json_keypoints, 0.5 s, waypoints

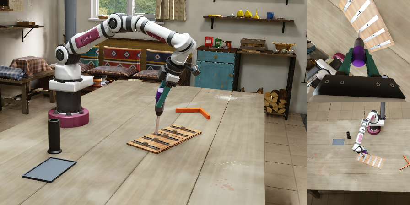R 421 -99 924, -40 28 -87, 35 -83 -43, 33. Camera 752 -1339 1242, -26 93 -25, 96 28 4
{"arm": {"points": [469.0, -132.2, 1029.0, 412.0, -76.5, 935.5, 430.9, -121.0, 912.7]}}

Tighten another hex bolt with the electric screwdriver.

{"arm": {"points": [469.7, -124.9, 1035.2, 413.9, -74.2, 939.3, 429.4, -110.7, 920.9]}}
